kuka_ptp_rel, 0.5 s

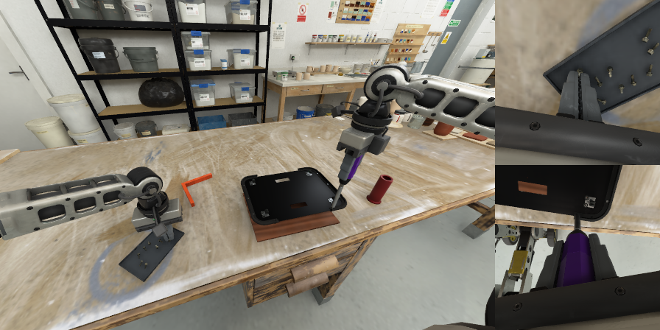R joints 122 82 -109 112 -81 100 14, 360 -391 220, 0 1 -100, 26 -97 -1, 29. L joints 84 23 -104 82 -93 73 -122, 482 90 19, 0 0 -100, 3 100 0, 2. Torso joints 355. Base. Head -20 35. Camera 123 -30 486, 77 -28 -57, -34 -94 0

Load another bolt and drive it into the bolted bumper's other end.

R: GRIP(0.2)
L: PTP_REL {A1 0.55, A2 1.16, A3 3.85, A4 1.60, A5 5.22, A6 1.21, A7 13.44}
L: GRIP(0.3)
